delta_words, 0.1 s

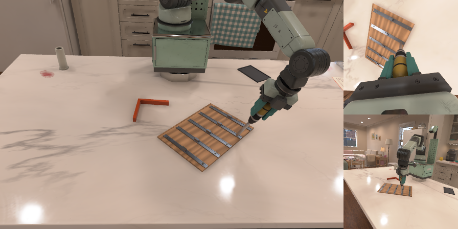R 305 497 644, -26 93 25, 94 31 -15, 31. Camera 649, 3 62 78, 100 -4 0

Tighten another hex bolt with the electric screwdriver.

R left 27 up 17 near 1 tipnear 5 tipright 5 close 31
